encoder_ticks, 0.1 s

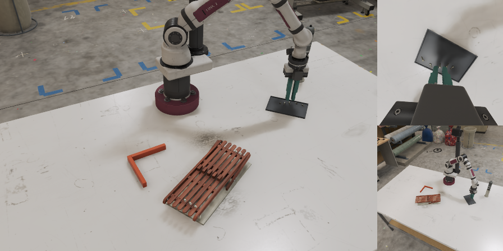R joints -62 46 96 -12 44 78, 204 383 34, 1 0 -100, -44 -90 -1, 10. Camera 1057 -483 827, -69 35 -63, 45 89 0
1342,2567,3141,1911,2554,2930,10

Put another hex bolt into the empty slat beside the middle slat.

1333,2584,3140,1919,2536,2946,10
